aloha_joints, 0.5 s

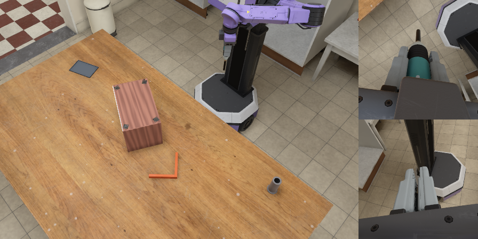R joints 61 130 86 103 15 -147 90, 85 -501 991, -35 79 -50, 91 41 1, 8. L joints 144 60 51 117 -30 -107 40, 426 254 1095, 0 0 -100, -67 -74 0, 31. Torso joints 761. Base. Camera 1360 954 2122, -39 -44 -81, -74 67 0
[2.506, 1.040, 0.896, 2.037, -0.515, -1.869, 0.690, 0.33, 1.059, 2.276, 1.495, 1.799, 0.256, -2.560, 1.578, 0.08, 0.761, 0.000, 0.000, 0.000]

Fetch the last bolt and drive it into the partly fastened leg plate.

[2.508, 1.033, 0.900, 2.041, -0.513, -1.864, 0.692, 0.00, 1.060, 2.285, 1.489, 1.799, 0.254, -2.565, 1.569, 0.09, 0.761, -0.010, 0.000, 0.008]
